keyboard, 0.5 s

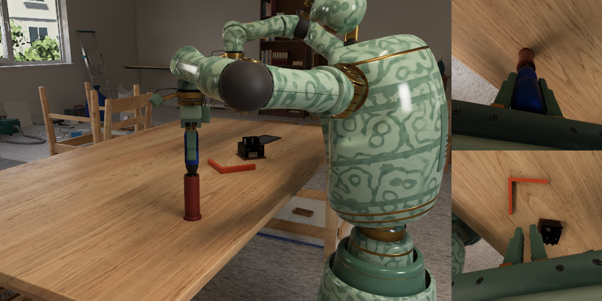R 29 178 1431, 0 100 0, -64 0 77, 11. L -84 257 980, -1 100 0, -7 0 100, 34. Base. Camera 427, 0 25 97, 100 0 0

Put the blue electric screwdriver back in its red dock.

L> f4 x34
